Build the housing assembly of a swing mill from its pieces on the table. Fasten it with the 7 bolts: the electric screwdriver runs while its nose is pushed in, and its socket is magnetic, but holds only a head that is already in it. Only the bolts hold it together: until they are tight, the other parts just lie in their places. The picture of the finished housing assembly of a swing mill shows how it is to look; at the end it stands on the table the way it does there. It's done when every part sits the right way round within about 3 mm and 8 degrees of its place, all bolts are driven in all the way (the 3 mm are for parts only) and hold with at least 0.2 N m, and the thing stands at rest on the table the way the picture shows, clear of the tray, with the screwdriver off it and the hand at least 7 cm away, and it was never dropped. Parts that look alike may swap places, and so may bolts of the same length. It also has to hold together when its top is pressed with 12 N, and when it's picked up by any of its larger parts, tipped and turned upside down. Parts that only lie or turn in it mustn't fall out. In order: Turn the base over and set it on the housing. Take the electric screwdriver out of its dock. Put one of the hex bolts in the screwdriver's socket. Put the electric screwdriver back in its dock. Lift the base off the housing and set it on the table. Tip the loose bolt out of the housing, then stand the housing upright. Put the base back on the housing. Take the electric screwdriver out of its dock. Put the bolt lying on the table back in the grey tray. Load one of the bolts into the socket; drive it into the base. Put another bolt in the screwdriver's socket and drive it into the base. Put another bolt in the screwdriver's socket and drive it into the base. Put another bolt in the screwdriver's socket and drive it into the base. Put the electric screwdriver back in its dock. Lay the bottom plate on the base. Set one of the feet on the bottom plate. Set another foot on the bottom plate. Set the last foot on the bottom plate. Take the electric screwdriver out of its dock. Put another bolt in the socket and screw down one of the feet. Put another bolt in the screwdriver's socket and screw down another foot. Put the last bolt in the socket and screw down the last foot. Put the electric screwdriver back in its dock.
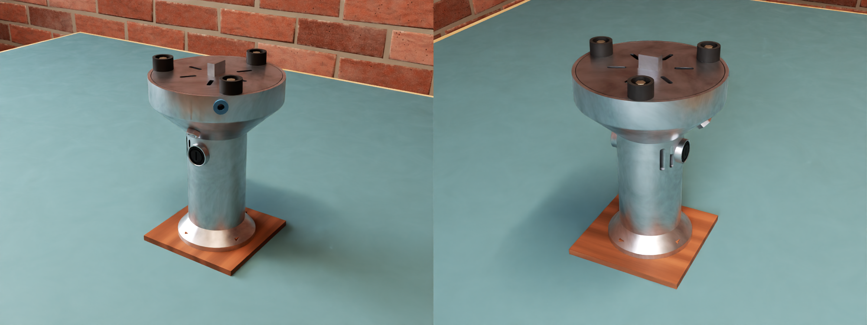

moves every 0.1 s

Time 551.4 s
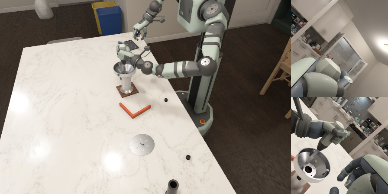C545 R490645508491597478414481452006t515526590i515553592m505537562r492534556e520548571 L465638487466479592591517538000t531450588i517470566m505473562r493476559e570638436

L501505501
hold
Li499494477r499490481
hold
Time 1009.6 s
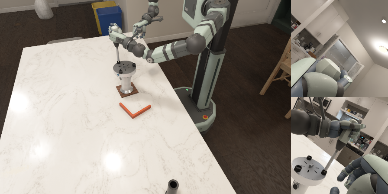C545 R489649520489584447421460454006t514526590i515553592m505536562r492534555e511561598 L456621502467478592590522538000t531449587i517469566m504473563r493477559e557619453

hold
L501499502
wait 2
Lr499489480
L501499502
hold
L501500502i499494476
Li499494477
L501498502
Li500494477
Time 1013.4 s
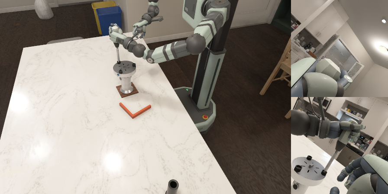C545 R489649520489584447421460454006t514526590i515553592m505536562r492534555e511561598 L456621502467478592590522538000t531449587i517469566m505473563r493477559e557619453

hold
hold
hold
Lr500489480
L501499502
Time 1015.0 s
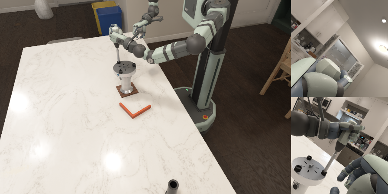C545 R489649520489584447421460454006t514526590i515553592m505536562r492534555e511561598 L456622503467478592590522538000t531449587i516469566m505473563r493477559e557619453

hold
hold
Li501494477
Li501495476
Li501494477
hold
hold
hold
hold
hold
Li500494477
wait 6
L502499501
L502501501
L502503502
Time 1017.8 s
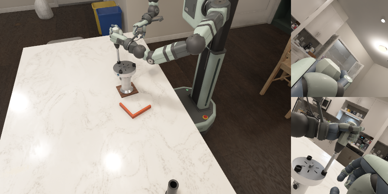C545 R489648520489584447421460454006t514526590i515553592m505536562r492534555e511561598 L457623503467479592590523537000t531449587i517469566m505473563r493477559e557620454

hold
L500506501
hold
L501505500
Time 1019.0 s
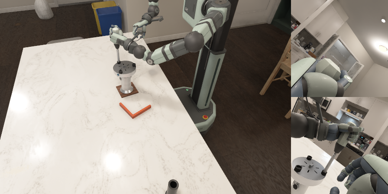C545 R489648520489584447421460454006t514526590i515553592m505536562r492534555e511561598 L456623503467478592590522537000t531449587i516469566m505473563r493477559e555617455

Li500494477
hold
hold
L500506501
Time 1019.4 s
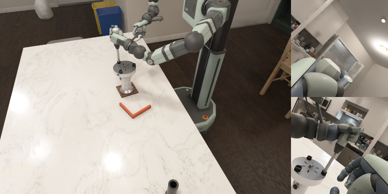C545 R489648520489584447421460454006t514526590i515553592m505536562r492534555e511561598 L456624503467478592590522537000t531449587i516469566m505473563r493477559e554617455

hold
Li501495476
L501506500i501494477
Li501495476
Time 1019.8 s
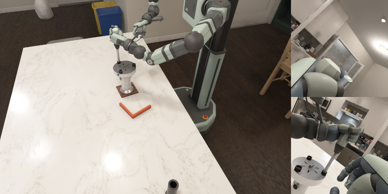C545 R489648520489584447421460454006t514526590i515553592m505536562r492534555e511561598 L456624503467479592590522537000t531449587i517469566m505473563r493477559e554617455

Li500494477
hold
hold
hold
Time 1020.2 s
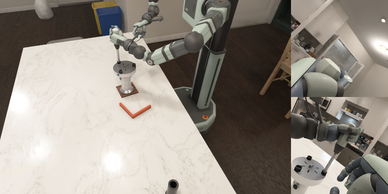C545 R489648520489584447421460454006t514526590i515553592m505536562r492534555e511561598 L456624503467479592590522537000t531449587i517469566m505473563r493477559e554618455

hold
L501506501
hold
hold
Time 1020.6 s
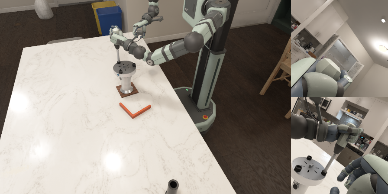C545 R489648520489584447421460454006t514526590i515553592m505536562r492534555e511561598 L456624503467479592590523537000t531449587i517469566m505473563r493477559e554618455

hold
hold
hold
L501506500m499489479
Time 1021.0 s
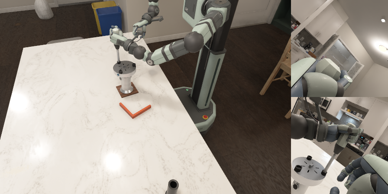C545 R489648520489584447421460454006t514526590i515553592m505536562r492534555e511561598 L456624503467479592590523537000t531449587i517469566m505473563r493477559e554618455

hold
hold
hold
hold
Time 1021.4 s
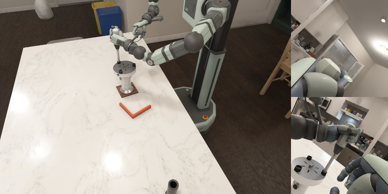C545 R489648520489584447421460454006t514526590i515553592m505536562r492534555e511561598 L456625503467479592590522537000t531449587i517469566m504473563r493477559e554618455

Lm500489480
hold
hold
Lm501489479
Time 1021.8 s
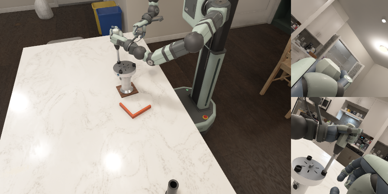C545 R489648520489584447421460454006t514526590i515553592m505536562r492534555e511561598 L457625503467478592590522538000t531449587i517469566m504473563r493477559e554618455

Le482485511
hold
L500503501
L500500501
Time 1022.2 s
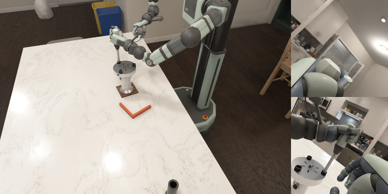C545 R489648520489584447421460454006t514526590i515553592m505536562r492534555e511561598 L456625503467479592590522537000t531449587i517469566m505473563r493477559e551613457

L501497500
L502495500
L502493501
L502490502
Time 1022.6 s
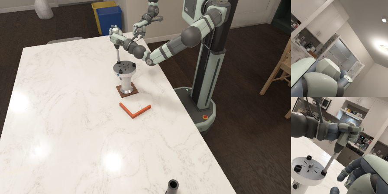C545 R489649520489584447421460454006t514526590i515553592m505536562r492534555e511561599 L456624502467479592590521537000t531449587i517469566m505473563r493477559e551611456

L502489502
Lm500489480
hold
Lr500489480
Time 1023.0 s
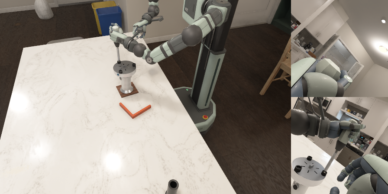C545 R489648520489584447421460454006t514526590i515553592m505536562r492534555e511561599 L457621502467478592590522538000t531449587i517469566m505473563r493477559e552610456

hold
hold
hold
hold
hold
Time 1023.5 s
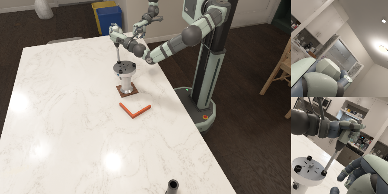C545 R489648520489584447421460454006t514526590i515553592m505536562r492534555e511561599 L456621502467478592590522538000t531449587i517469566m505473563r493477559e551610456

Lr499489480
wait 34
Lt498489494
hold
hold
hold
Lm501489480
hold
hold
hold
hold
hold
hold
Lm500489480
R501499502 L501497502
R500502508501498501500 L502492502
R498507516502496501500t500501500i500499500 L502486502r499489481
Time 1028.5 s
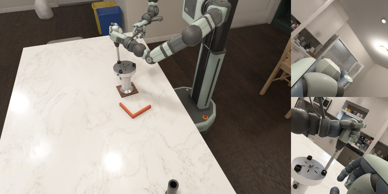C545 R489649521489585448422460452006t514526590i515553592m505536562r492534555e511561600 L457620502467478592590522538000t532449588i517469566m505473563r493477559e552609456

R496512526504493501500t500502499i500498499 L501485506502499497500t497489493
R494515535506491501500t501506498i501494498m500500498r500500498 L500488510506497494500
R492517541507490502500t501509496i502491496m500500497 L498500516511495490500
R490519545507488503500t501509496i502492496r500500497 L497511521515494487500
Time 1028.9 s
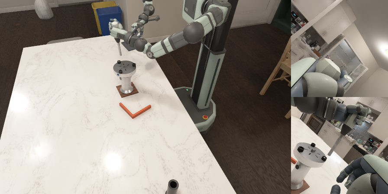C545 R486656535493589454429463440000t515531589i516548590m505536561r492534554e505565613 L456616506461472588590509543000t531449587i517469566m505473563r493477559e553606455

R489519545507487503500t499496502i499504502m500500502r500500501 L497519522517493486500
R489519544508487502500r500500502 L497521520518492485500
R489520542508488502500t499493503 L498523520519493485500i499494476
R489520541508488503500 L499524520518493485500i500494477
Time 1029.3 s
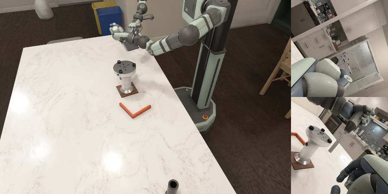C545 R481664553498593462442468425002t514529590i515550591m505536562r492534555e503570628 L453624513446461575584481550000t531449587i517469566m505473563r493477559e549612458

R489521543508488503500 L498526521518492485500
R490521544508488502500 L497527521518492485500
R489521545508488502500 L497529521518493485500
R487522546508488503500 L496529522519493485500m500489481r500489481
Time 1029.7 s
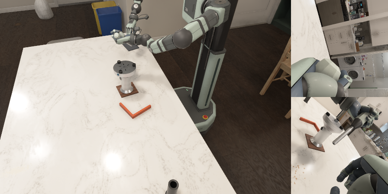C545 R475675575500597475460477411005t514527590i515552592m505536562r492534555e502574636 L451639522428456553568445548000t531449587i516469566m505473563r493477559e543619465

R487523544508488503500 L496530521519493485500
R488522543508488502500 L496531519518493485500
R490520541508488502500 L496533518518493484500
R491520540508488502500 L496534517518493484500e499529518
